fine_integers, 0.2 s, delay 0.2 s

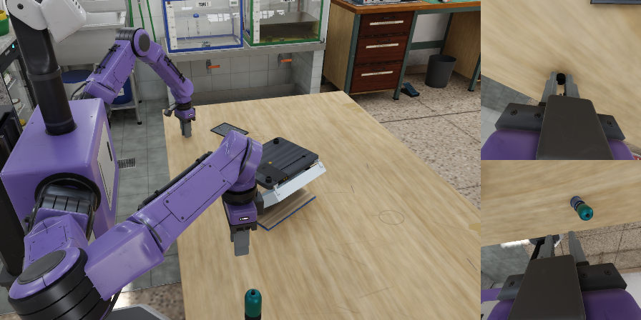R 402 -298 263, 0 1 -100, 0 -100 -1, 30. L 364 630 21, 0 0 -100, 44 -90 0, 18. Base. Camera 292 -844 827, 17 82 -55, 98 -22 -1
40185,-29764,26317,-31362,-29,-25,2970,36404,63040,2085,30562,7105,-67,1764,0,0,0

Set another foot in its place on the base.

40174,-29786,26314,-31360,-30,-27,2970,37425,59021,6507,30817,5904,-39,1176,0,-1,0
